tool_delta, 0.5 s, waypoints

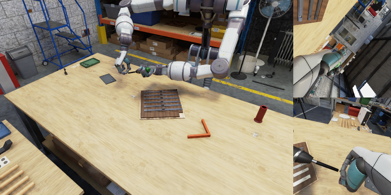R -170 706 1252, 34 94 -7, -76 23 -61, 0, tips 24 50 133, 28 64 135, 9 55 83. L -48 550 1115, -43 -86 -26, 37 -43 82, 0, tips 86 -117 98, 31 -58 102, 7 -52 93. Base. Camera 844, -2 60 80, 100 3 0

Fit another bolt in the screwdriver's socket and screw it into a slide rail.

R505499500495501501501t501503498i500499499m500500500 L501501501500499500500t497499500i500499498m501499497 B501500500
